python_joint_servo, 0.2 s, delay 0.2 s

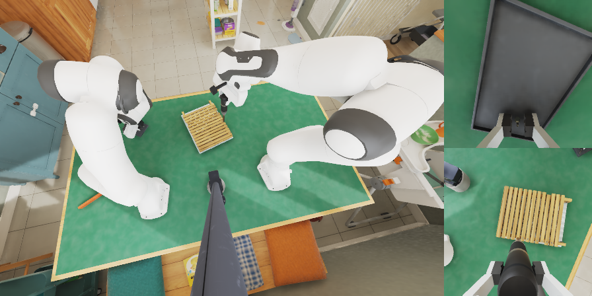R joints 7 -25 20 151 38 59 -111, 378 -124 286, -17 37 -92, 91 42 0, 36. L joints 38 32 -36 143 60 21 20, 484 430 17, 0 0 -100, 95 -30 0, 15. Camera -105 -11 887, 35 -7 -93, -21 -98 0
right.servo_j([0.119, -0.434, 0.358, 2.628, 0.669, 1.029, -1.941])
right.gripper.move(0.036)
left.servo_j([0.656, 0.556, -0.633, 2.487, 1.050, 0.367, 0.341])
left.gripper.move(0.015)

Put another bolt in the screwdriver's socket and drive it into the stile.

right.servo_j([0.119, -0.436, 0.357, 2.627, 0.668, 1.033, -1.940])
right.gripper.move(0.000)
left.servo_j([0.656, 0.555, -0.631, 2.488, 1.053, 0.365, 0.339])
left.gripper.move(0.012)
